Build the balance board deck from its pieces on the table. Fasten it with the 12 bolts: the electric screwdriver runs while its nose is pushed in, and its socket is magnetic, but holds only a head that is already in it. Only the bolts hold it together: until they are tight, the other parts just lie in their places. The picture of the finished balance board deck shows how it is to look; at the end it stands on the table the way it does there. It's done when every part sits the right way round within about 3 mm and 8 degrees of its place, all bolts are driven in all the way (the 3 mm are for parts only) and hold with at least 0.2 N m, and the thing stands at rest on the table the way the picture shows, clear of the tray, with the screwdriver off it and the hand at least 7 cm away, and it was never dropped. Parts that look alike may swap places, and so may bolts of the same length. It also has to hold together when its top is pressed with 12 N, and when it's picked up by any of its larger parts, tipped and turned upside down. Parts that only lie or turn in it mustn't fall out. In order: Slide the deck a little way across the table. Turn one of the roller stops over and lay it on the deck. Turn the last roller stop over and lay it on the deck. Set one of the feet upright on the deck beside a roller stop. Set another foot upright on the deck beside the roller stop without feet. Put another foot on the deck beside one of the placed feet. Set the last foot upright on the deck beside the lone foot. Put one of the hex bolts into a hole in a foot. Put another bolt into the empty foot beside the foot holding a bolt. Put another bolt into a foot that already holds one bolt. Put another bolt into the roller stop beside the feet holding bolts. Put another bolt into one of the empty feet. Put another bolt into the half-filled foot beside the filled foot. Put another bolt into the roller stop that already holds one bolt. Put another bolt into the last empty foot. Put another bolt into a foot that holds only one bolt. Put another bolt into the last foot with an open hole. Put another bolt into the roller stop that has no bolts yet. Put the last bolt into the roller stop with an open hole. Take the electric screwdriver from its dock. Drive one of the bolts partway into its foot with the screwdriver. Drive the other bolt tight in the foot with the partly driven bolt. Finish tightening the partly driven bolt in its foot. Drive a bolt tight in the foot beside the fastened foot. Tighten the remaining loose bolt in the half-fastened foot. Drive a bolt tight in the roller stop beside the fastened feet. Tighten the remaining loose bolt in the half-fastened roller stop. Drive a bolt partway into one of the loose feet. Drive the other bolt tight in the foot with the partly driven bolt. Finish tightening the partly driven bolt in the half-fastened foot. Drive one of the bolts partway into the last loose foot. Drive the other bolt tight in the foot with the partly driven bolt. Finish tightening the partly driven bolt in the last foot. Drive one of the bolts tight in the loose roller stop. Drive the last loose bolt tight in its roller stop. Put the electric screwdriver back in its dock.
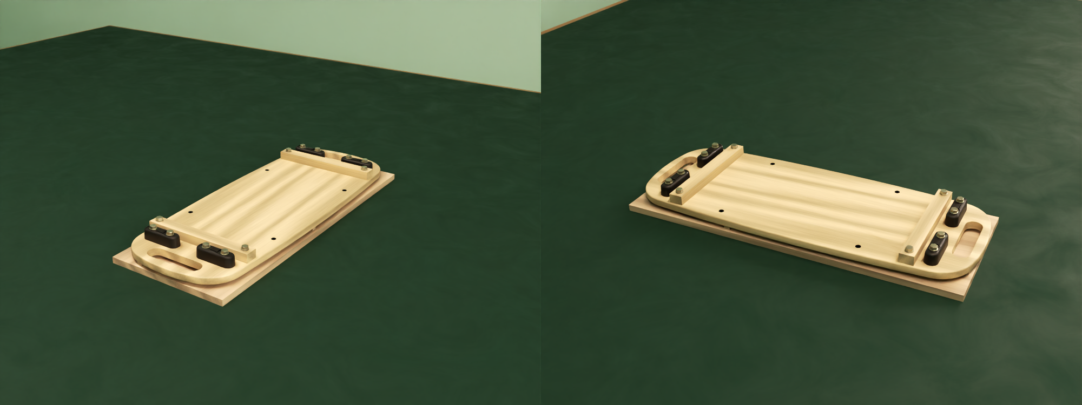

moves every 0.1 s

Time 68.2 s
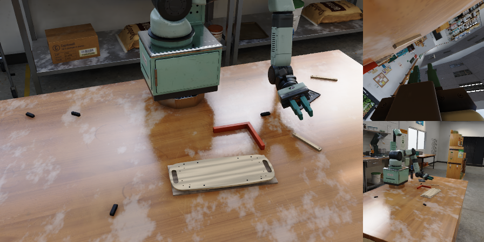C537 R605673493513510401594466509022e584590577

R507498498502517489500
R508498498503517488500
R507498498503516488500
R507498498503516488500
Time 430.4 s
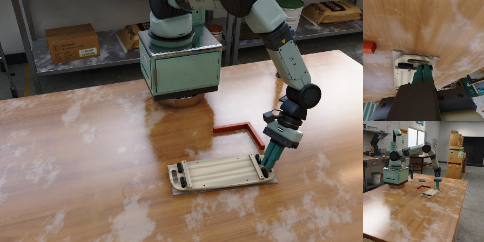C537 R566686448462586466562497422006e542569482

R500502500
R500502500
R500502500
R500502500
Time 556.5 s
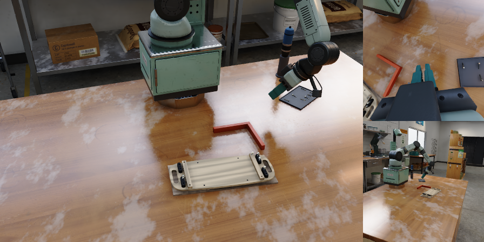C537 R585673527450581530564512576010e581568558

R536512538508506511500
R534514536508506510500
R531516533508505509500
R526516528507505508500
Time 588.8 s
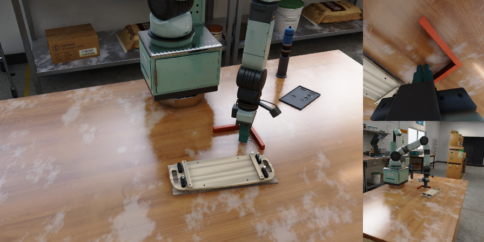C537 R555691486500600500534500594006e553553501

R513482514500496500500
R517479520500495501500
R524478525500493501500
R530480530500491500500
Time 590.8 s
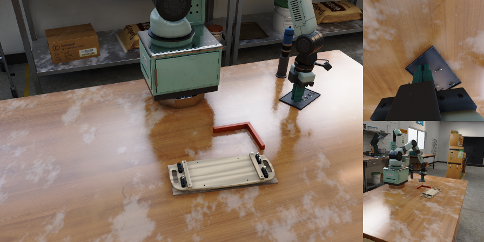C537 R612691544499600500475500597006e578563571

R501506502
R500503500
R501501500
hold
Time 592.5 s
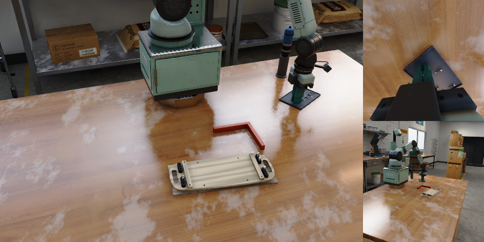C537 R613693544499600500475500597007e579565570

R500501500
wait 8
R500501500500500500514
R500501500500500500507
hold
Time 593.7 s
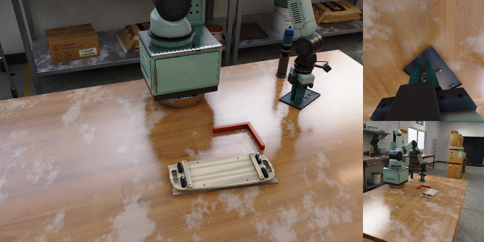C537 R613693544499600500475500597020e579565570

R500501498500500500496
hold
hold
hold
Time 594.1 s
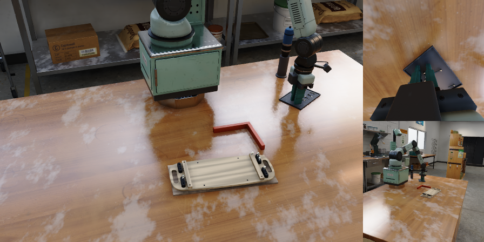C537 R613693544499600500475500597015e579565570

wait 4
R500501500500500500503
R500501500500500500503
R500501499500500500496
hold
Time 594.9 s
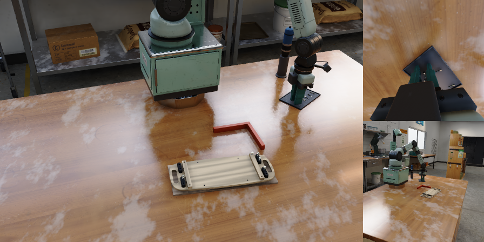C537 R613693544499600500475499597018e579565570

hold
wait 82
R500499500
R500497500
R500492500500501500500
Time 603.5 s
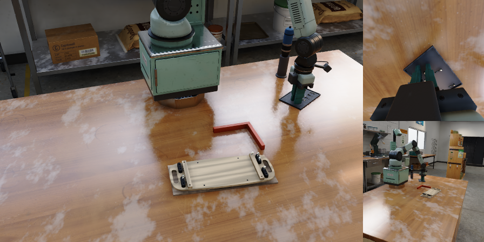C537 R613692544499600500475499597014e579564570

R499488499500503500496
R497483500500507500500
R496480501500510500500
R496480501500514500500
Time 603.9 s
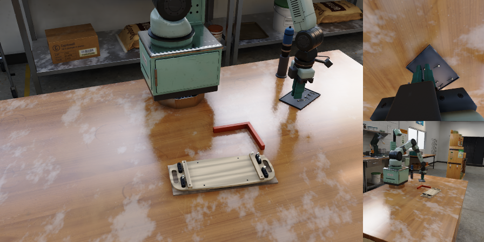C537 R612687544500600501482499598009e576559572

R495482498499517501500
R494485498500518501500
R494488498500519500500
R494491499500520500500
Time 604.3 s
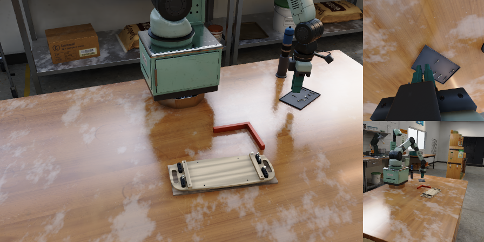C537 R610679544500600500509500600009e573555575

R494494499500520501500
R494497498500520500500
R493500498500519500500
R493505499500519500500
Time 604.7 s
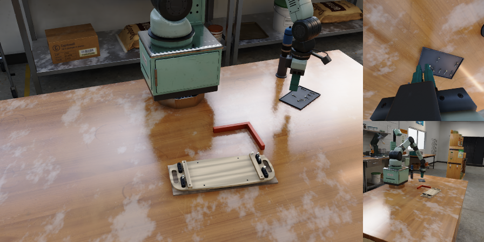C537 R607678543499600500536500593009e572554577

R494508500500520500500
R495512499499519500500
R495514498499518500500
R496515498500515500500
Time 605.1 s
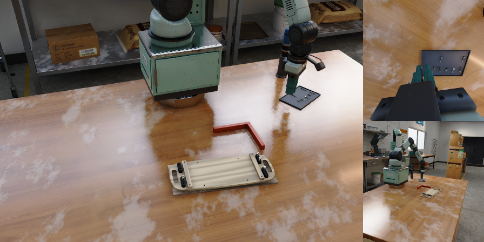C537 R605682543499600500558501582009e573558579

R496516499500513500500
R498514500500509500500
R499512500500506500500
R500507500
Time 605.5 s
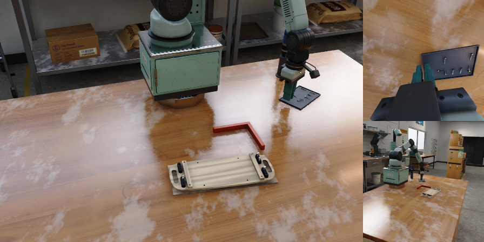C537 R604687543499600500570501571009e576562579

R500504500
hold
hold
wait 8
R500501500
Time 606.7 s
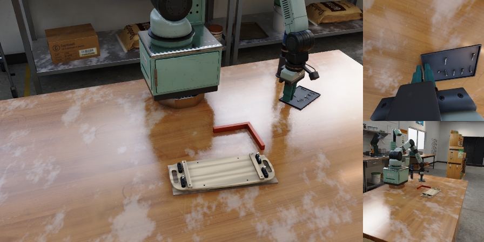C537 R604689543499600500571501570009e576562578

R500504500500501500500
R500507499
R500507499
R500506500
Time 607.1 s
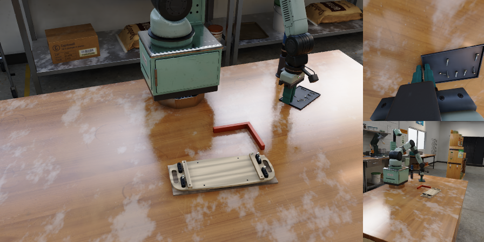C537 R604692542499600500572501569009e577564578

R500505501
R500505500
R500504500
hold
hold
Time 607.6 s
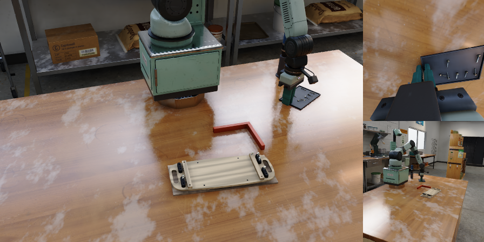C537 R604693542500600500572500569009e577565577

hold
hold
R500501500
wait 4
Re501496489
R500501500500500500491
hold
hold
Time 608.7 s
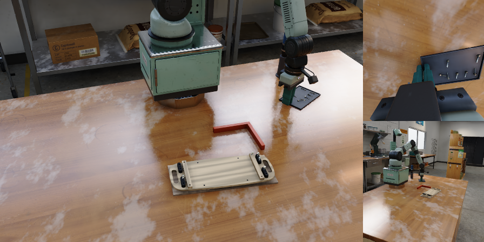C537 R604693542500600500572500569007e578564575

hold
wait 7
R499502500
R497502499
R495502498501500500500
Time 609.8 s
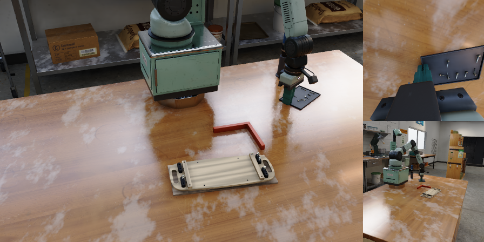C537 R604693542500600500572500570003e578564574

R492502498500499500500
R488502497
R485502496499498502500
R483502495500497502500
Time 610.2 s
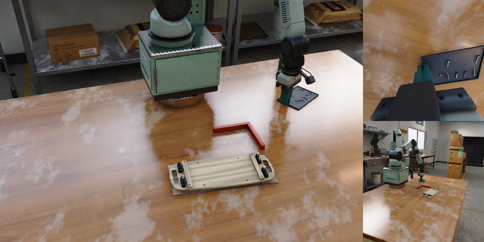C537 R601693542501600500571499571003e577562571

R481502494500497502500
R480502494499497502500
R480502495499497501500
R481502495500497501500
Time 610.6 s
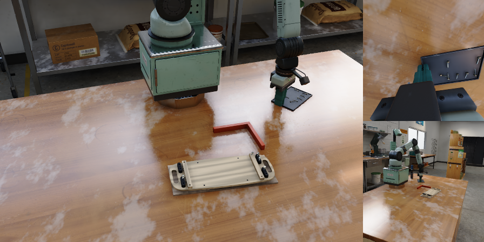C537 R595693540501600500569499573003e577559567

R481503495500497501500
R481503496500497501500
R481503495
R483503496500497502500
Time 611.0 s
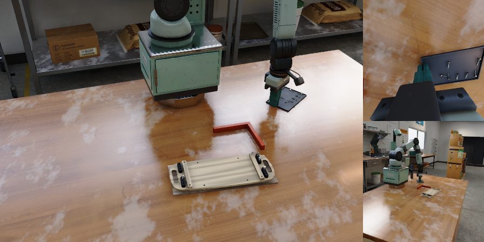C537 R590693539501600500566499575003e576557560

R486503497
R488502497
R490503498500498502500
R491503498
